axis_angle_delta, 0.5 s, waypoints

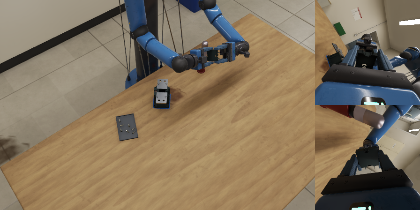R 441 -15 230, 1 94 -34, -52 30 80, 62. L 471 8 241, 0 -94 34, -51 29 81, 58. Base. Camera 1140 -924 1359, -45 37 -81, 63 77 -1

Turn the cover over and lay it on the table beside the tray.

right position: 0.0 0.0 0.0; rotation: -0.10 0.98 -0.17 0.9; gripper: 4.9
left rotation: 0.88 0.05 -0.48 0.2; gripper: 7.3
base: 0.0 0.0 0.0
